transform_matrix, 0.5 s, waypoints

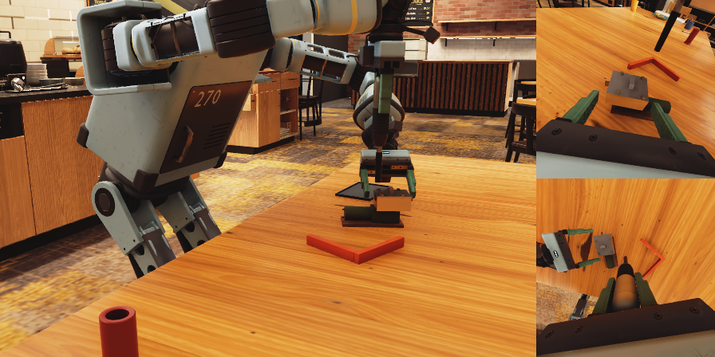R 541 -79 261, -1 -1 -100, 52 -85 0, 32. L 532 38 61, 38 -80 -47, -90 -43 0, 90. Base. Camera 853 -1081 369, -48 85 -24, 87 49 -1
right matrix: 0.853 0.522 -0.011 0.541 0.522 -0.853 -0.007 -0.079 -0.013 0.001 -1.000 0.261; gripper: 0.032
left matrix: 0.205 -0.902 0.380 0.532 -0.422 -0.431 -0.797 0.038 0.883 0.003 -0.469 0.061; gripper: 0.090
base: 0.000 0.000 0.000

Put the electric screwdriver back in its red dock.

right matrix: 0.857 0.515 -0.011 0.549 0.515 -0.857 -0.007 -0.197 -0.013 0.001 -1.000 0.274; gripper: 0.000
left matrix: 0.732 -0.582 0.355 0.509 -0.162 -0.654 -0.739 0.084 0.662 0.483 -0.573 0.083
